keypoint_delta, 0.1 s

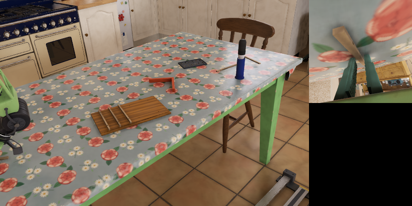R -672 627 749, -70 71 -11, 16 0 -99, 18. Base. Camera 633, -4 50 87, 100 7 0

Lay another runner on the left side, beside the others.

R500502500501500491499500509
